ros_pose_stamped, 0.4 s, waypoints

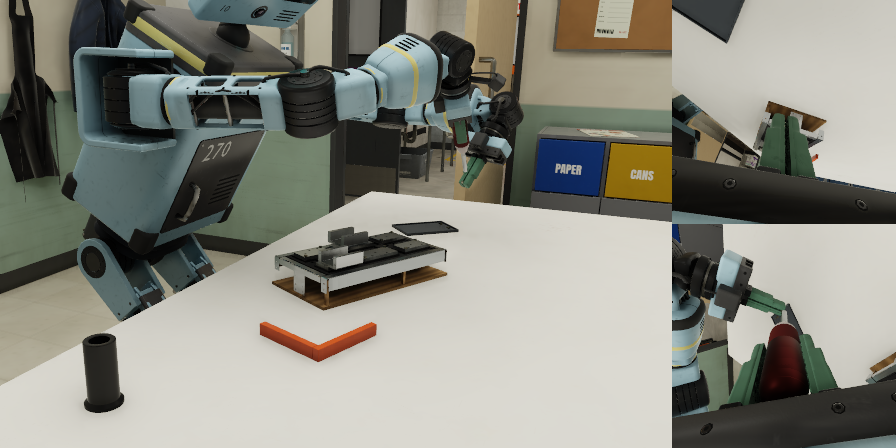R 581 166 285, 1 67 -74, 33 -70 -63, 33. L 576 301 151, -31 -53 -79, 91 -41 -9, 2. Base. Camera 851 -1163 422, -37 89 -25, 92 39 2
right_pose: {position: {x: 0.5813, y: 0.1657, z: 0.2850}, orientation: {x: -0.921, y: -0.156, z: -0.063, w: 0.352}}
right_gripper: {position: 0.0330}
left_pose: {position: {x: 0.5762, y: 0.3012, z: 0.1514}, orientation: {x: 0.787, y: 0.524, z: -0.293, w: 0.141}}
left_gripper: {position: 0.0018}
base: {forward: 0.0000, left: 0.0000, turn_left: 0.000}

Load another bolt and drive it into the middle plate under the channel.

right_pose: {position: {x: 0.5810, y: 0.1652, z: 0.2860}, orientation: {x: -0.920, y: -0.156, z: -0.064, w: 0.354}}
right_gripper: {position: 0.0005}
left_pose: {position: {x: 0.5845, y: 0.2824, z: 0.1731}, orientation: {x: 0.722, y: 0.593, z: -0.334, w: 0.124}}
left_gripper: {position: 0.0000}
base: {forward: 0.0000, left: 0.0001, turn_left: 0.000}
